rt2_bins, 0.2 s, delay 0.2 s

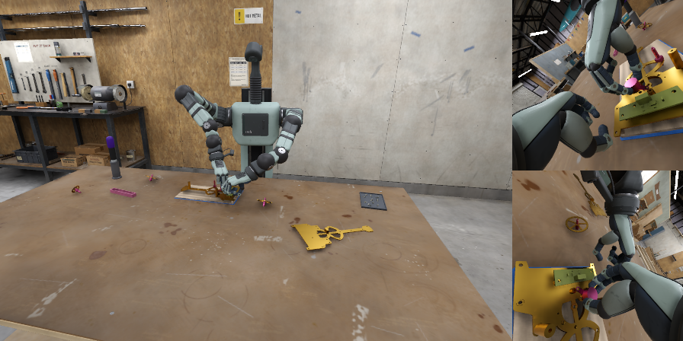R 549 -126 51, 1 -3 -100, 91 41 0, 16, tips 13 24 104, 20 52 105, 5 53 106, -8 36 47. L 621 -85 43, -2 -29 -96, -32 91 -27, 8, tips 15 -25 91, 15 -54 92, 5 -36 62, -8 -34 55. Base. Camera 1648 56 526, -94 -3 -34, -3 100 0

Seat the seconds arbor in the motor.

0 127 128 126 128 127 126 250 128 128 128 128 128 128 128 128 128 128 128 128 128 128 128 128 128 128 228 128 128 128 128 128 128 128 128 128 128 128 128 128 128 128
